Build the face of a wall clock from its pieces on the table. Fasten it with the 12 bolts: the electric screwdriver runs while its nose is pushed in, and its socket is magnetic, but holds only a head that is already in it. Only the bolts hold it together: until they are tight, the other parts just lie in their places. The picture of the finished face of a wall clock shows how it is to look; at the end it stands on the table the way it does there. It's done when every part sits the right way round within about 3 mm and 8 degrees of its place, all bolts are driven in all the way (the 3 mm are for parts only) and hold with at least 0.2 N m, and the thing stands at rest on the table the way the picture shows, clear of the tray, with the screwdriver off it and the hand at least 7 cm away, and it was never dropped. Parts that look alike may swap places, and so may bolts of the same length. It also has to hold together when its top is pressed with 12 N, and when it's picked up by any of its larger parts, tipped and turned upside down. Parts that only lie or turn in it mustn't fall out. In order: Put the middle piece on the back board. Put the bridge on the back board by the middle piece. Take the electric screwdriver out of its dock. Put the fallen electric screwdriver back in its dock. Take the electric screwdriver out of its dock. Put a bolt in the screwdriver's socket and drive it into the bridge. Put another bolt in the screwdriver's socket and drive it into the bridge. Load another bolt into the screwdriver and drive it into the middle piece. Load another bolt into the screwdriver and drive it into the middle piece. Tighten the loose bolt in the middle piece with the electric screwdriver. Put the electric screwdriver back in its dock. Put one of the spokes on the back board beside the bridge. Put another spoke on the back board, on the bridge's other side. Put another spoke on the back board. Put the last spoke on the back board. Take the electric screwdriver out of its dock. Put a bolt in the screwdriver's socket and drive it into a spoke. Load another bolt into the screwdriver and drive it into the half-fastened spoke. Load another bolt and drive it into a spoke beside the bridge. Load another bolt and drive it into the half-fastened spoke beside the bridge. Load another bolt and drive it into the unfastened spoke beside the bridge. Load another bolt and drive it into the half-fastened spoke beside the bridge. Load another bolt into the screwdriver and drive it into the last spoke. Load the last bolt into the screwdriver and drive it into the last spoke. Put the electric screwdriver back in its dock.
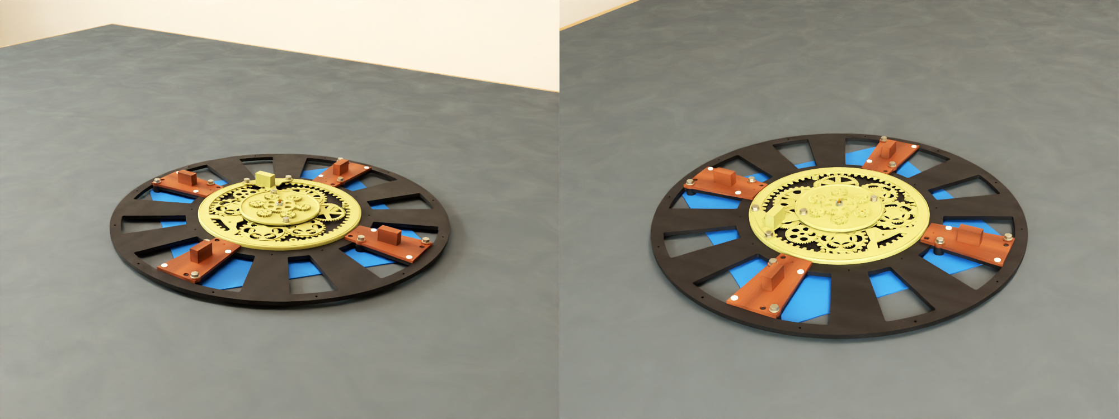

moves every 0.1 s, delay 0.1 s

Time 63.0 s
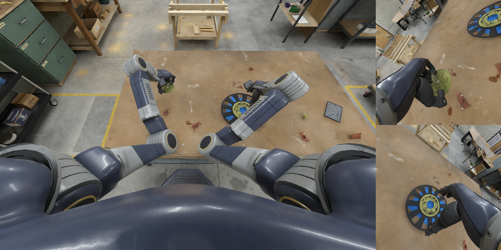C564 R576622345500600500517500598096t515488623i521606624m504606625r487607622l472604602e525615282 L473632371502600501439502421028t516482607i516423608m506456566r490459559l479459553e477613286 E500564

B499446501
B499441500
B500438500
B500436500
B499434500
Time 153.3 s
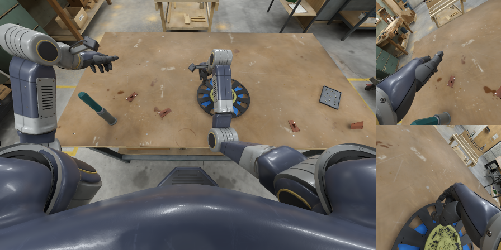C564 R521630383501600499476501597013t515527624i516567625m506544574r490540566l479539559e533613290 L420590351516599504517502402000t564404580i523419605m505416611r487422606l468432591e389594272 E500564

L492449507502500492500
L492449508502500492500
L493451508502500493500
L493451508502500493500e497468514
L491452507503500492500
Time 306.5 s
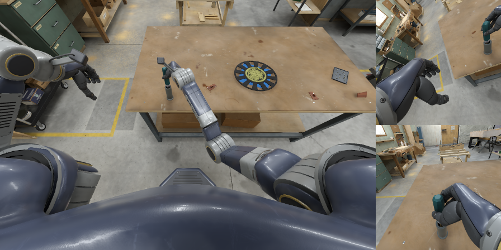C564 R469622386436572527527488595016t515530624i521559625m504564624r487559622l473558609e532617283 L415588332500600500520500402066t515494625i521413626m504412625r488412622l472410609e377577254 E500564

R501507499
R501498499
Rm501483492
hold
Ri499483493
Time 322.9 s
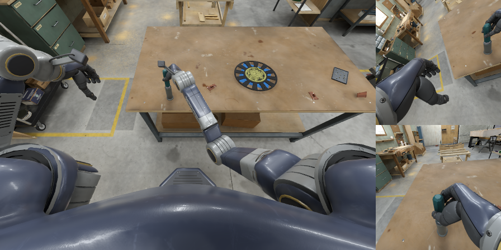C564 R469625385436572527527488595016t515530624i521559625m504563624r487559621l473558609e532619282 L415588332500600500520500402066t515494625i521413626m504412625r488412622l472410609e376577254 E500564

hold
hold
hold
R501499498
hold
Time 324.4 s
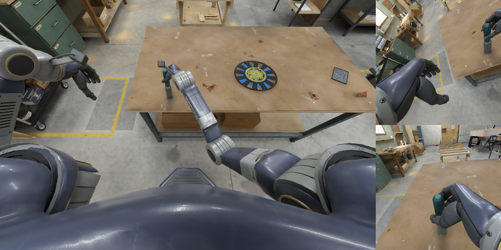C564 R469625385437573527527489596045t515517624i521576625m504578625r487576622l471576610e532618282 L415588332500600500520500402066t515494625i521413626m504412625r488412622l472410609e377577254 E500564

R507492497m500509500r500511500
R510489495t500496500l501504498
R513486494r500502500
R516482494
R519478494
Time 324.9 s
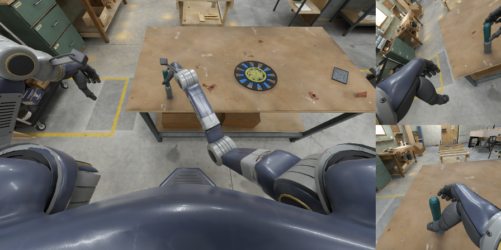C564 R473621384437573527527489596080t515499624i521594625m503594625r487595622l473592608e534619281 L415588332500600500520500402066t515494625i521413626m504412625r488412622l472410609e377577254 E500564

R522475494
R523474494
R523475494
R518480495
R512487497
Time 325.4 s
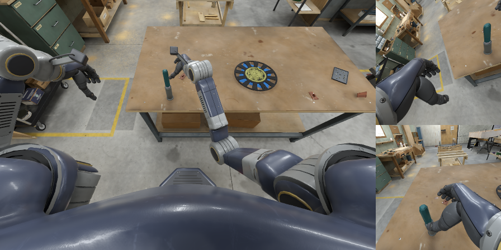C564 R485607380437573527528489595080t515499624i521594625m503594625r487595622l473592608e536619283 L415588332500600500520500402066t515494625i521413626m504412625r488412622l472410609e376577254 E500564

R506493498
hold
hold
hold
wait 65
Lt516492501i500502498m500501499r500500499
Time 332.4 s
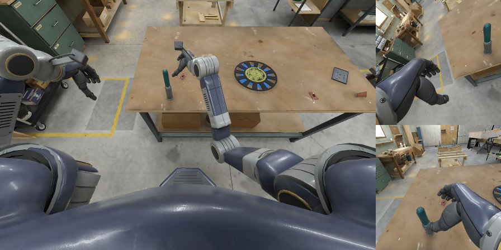C564 R487604380437573527527489596080t515499624i521594625m503594625r487595622l473592608e536619283 L415588332500600500520500402066t515494625i521413626m504412625r488412622l472410609e376577254 E500564

Lt544467493i501507492m500501496r500502497
Lt553443476i501508486m500502491r499503494l500513499
Lt532428459i502503485m501500490r499505490l498520492
Lt507443462i501501489m501501491r499504490l497518485
Lt494469478i501497494r500505491l497507484
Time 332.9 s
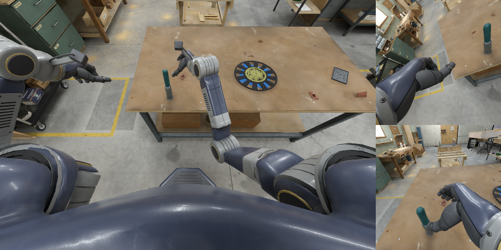C564 R487604380437573527527489596080t515499624i521594625m503594625r487595622l473592608e536619283 L415588332500600500520500402000t573426595i523422609m505415615r487418613l471428604e376577254 E500564

Lt494488492i500498497l497501492
Lt496494497l498499496
Lt497497499
hold
R505501498 L503500502501500498500
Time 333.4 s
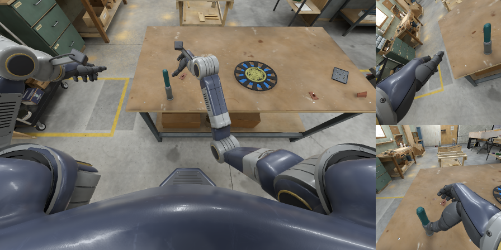C564 R487604380437573527527489596080t515499624i521594625m503594625r487595622l473592608e536619283 L415588332500600500520500402000t565404580i523420605m505416611r487422606l468432591e376577254 E500564

R510502496499500498500 L505502507502500494500
R520506494498500495500 L509506516504500488500
R529510491497500493500 L512510526507499482500
R536512489496500492500 L515513531508499478500
R540514487496500491500 L516514533509499477500e519535504
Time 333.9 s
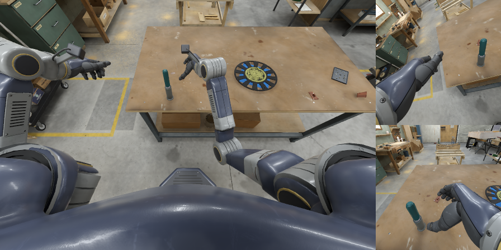C564 R500609376444579523527490596080t515499624i521594625m503594625r487595622l473592608e540621281 L421593343526596509521503402000t564404580i523420605m505416611r487422606l468431591e382589256 E500564

R541514486496500490500 L517514534509499476500
R541514486496500490500 L518515534509499475500
R540514487496500490500 L517515534509499475500
R541514487496500490500 L517515535510498475500e527529505
R541514487495500490500 L518516535510498475500
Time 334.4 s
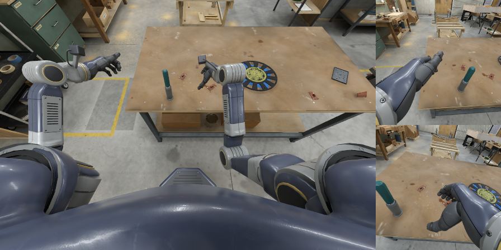C564 R520617370458589518525492596080t515499624i521594625m503594625r487595622l473592608e545624277 L430599361562575522525508403000t564404580i523420605m505416611r487422606l468431591e392604259 E500564

R541515488495500490500 L519516534509499475500
R541515488496500490500 L519516535509499475500
R541514488496500490500 L519516536510498475500
R541514487496500490500 L519517535509498475500
R540514487496500490500 L520517535509499476500
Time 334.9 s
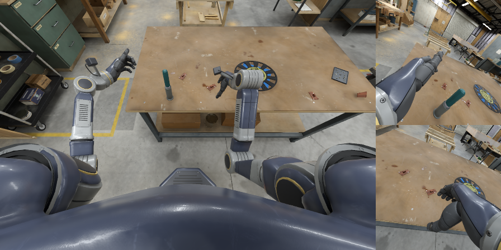C564 R543625363476596510524496597080t515499624i521594625m503594625r487595622l473592608e550626272 L441607381588534532531510405000t564404580i523420605m505416611r487422606l468431591e407616264 E500564

R540514487496500490500 L520517532509498476500
R541515487495500490500 L521518527508498477500
R539515487495500491500 L521518512506498484500
R535513488496500491500 L521517495
R527510490498500493500 L516513487
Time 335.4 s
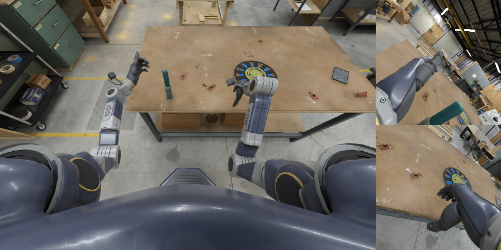C564 R565634356494600502524499597080t515499624i521594625m503594625r487595622l473592608e553627267 L451616394593496536536510407000t564404580i523420605m505416611r487422606l468431591e423620275 E500564

R518506493499500496500 L511507489
R509503497499500498500 L505503494
R503501499
hold
L500499499
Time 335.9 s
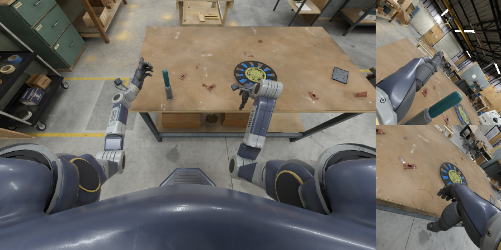C564 R572636354499600500523500597080t515499624i521594625m503594625r487595622l473592608e554628266 L455619391593496537537510408000t564404580i523420605m505416611r487422606l468431591e427623271 E500564

hold
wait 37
L501499499
L505499500
L511499501
L520499502500500499500
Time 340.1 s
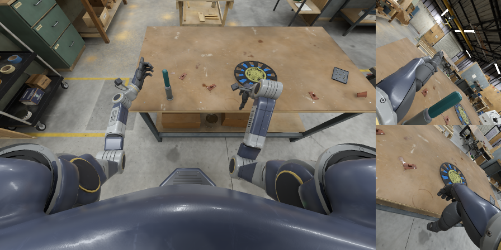C564 R572636354499600500524500597080t515499624i521594625m503594625r487595622l473592608e554628266 L456619391593496536537510408000t564404580i523420605m505416611r487422606l468431591e427623271 E500564

L528499504e505500505
L532498505
L533498505
L534499502
L531499499
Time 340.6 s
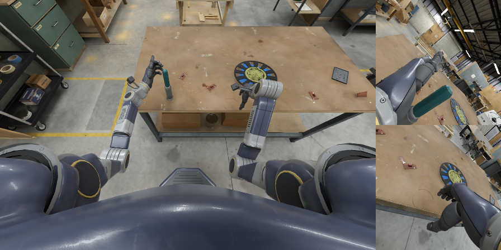C564 R572636354499600500524500597080t515499624i521594625m503594625r487595622l473592608e554628266 L471619393593495536537510407000t564404580i523420605m505416611r487422606l468431591e431624273 E500564

L524499493
L516500488
L511501488
L509500489
L507499492
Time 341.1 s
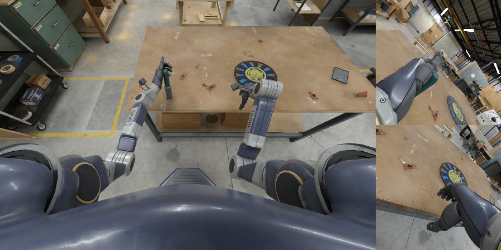C564 R572636354499600500524500597080t515499624i521594625m503594625r487595622l473592608e554628266 L483619390593495537537510408000t564404580i523420605m505416611r487422606l468431591e435626270 E500564

L504500495
L502500497
hold
hold
hold
hold
